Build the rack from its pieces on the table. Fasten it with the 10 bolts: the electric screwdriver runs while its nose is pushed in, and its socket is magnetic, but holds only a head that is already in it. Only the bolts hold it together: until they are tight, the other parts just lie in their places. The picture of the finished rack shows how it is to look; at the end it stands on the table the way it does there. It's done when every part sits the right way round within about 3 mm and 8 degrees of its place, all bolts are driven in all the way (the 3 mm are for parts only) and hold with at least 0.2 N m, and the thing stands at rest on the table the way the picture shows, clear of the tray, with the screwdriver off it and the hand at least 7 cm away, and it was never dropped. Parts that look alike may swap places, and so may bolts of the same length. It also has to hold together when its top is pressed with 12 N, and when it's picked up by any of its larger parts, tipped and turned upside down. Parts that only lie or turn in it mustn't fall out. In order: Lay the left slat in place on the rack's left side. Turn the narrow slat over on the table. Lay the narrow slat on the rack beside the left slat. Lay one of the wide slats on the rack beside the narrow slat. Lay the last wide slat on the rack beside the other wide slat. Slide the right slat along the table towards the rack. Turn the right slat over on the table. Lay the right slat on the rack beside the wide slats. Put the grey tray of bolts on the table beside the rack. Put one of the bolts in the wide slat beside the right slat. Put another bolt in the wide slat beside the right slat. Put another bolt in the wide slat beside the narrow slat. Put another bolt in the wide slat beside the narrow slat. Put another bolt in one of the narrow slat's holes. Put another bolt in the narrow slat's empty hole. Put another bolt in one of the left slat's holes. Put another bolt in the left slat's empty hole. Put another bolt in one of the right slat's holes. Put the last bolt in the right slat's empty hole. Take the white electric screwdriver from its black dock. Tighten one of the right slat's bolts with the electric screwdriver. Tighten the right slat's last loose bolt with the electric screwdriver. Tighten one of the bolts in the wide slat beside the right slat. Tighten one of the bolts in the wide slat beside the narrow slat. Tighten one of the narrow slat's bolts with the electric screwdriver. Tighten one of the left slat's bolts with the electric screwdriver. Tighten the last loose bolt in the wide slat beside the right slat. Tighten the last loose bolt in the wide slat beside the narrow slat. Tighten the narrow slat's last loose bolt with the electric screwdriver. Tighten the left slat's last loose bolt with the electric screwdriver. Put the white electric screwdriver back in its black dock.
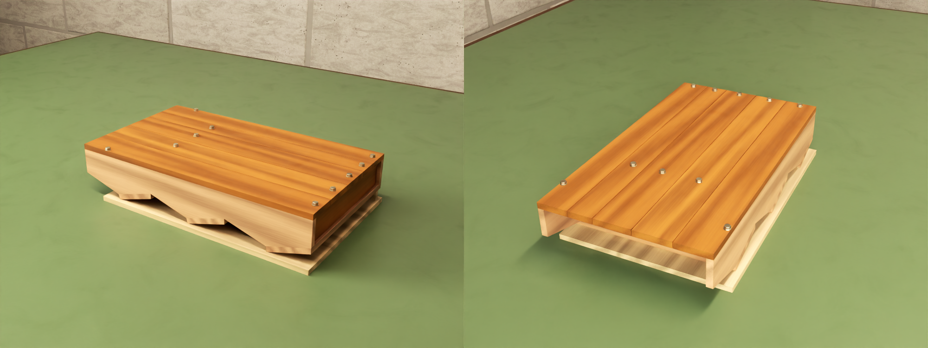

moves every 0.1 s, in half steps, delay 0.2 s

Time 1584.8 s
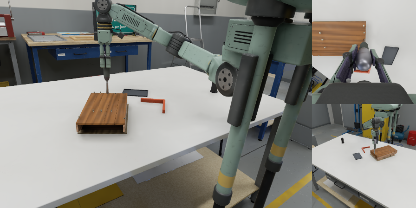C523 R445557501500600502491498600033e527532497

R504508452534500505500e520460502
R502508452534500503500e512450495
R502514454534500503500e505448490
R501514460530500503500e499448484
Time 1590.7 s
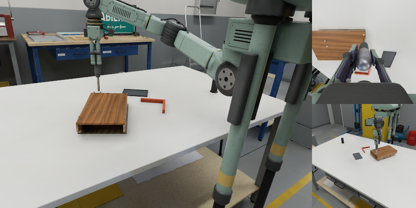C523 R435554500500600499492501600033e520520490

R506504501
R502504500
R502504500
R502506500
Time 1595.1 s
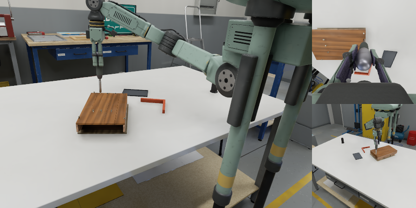C523 R436555501500600499492501600033e518531492

hold
hold
hold
hold
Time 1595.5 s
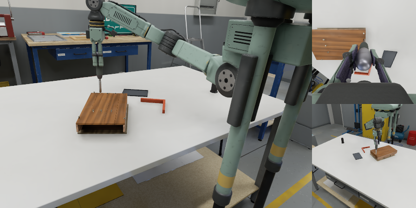C523 R436555501500600499492501600033e518531492

hold
hold
hold
R500504500
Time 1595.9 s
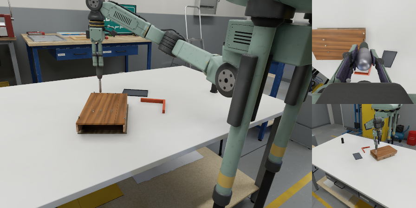C523 R436555501500600499492501600033e518531492

R500506500
hold
hold
R500506500
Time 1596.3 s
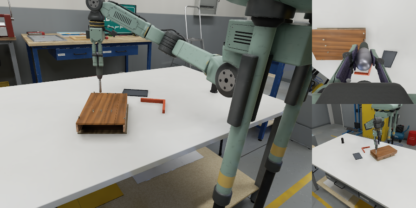C523 R436555501500600499492501600033e518531492

hold
hold
hold
R500506500
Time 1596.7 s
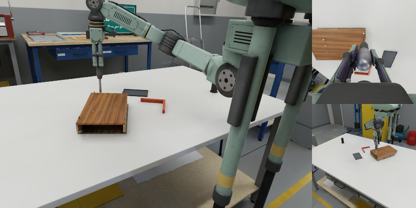C523 R436556501500600500492500600033e518531492

R500508500
hold
hold
hold
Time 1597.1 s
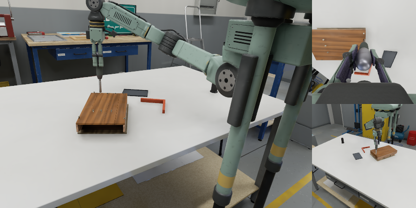C523 R436556501500600500492500600033e518532492

hold
hold
R498508500
hold
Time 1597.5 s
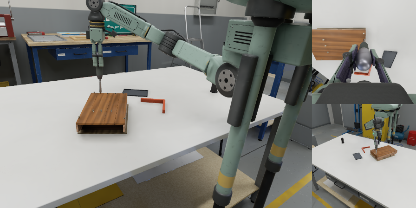C523 R436556501500600500492500600033e518532492

hold
hold
R500508502
hold
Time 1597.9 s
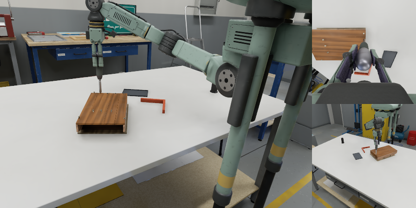C523 R436556501500600500492500600033e518532492

hold
R500508500
hold
hold
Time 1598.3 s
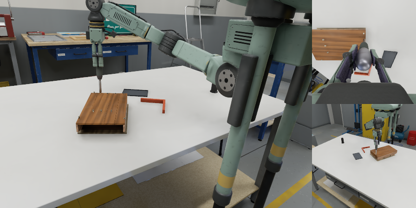C523 R436556501500600499492501600033e518532492

hold
hold
hold
R500508500
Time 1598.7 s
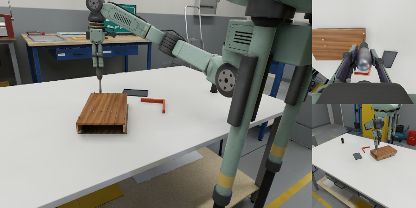C523 R436556501500600499492501600033e518532492

hold
hold
hold
R500508500
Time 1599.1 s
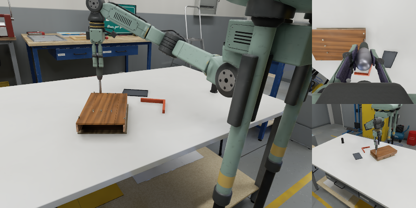C523 R436556501500600499492501600033e518532492

hold
hold
hold
R498508500
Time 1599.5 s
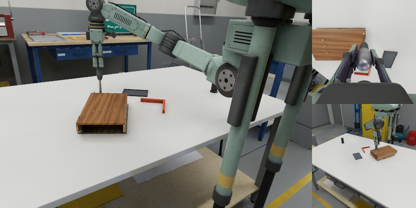C523 R436557501500600500492500600033e519532492

hold
R500508500
hold
hold
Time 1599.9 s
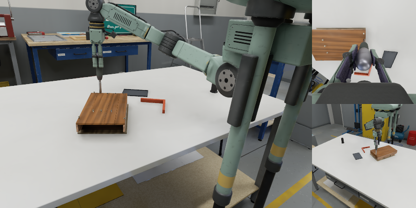C523 R436557501500600500492500600033e518532492

hold
hold
hold
hold
